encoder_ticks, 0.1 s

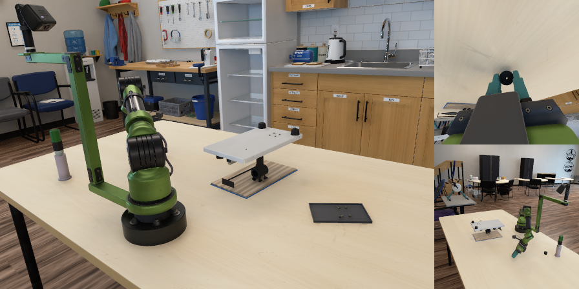R joints -58 61 0 56 -54 85 -91, 377 413 791, 33 -33 -88, 71 70 0, 29. Camera -481 -666 1258, 71 63 -32, 65 -76 -6
1387,2747,2043,2679,1439,3020,1015,29

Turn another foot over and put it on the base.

1339,2804,2023,2629,1323,3100,1041,0
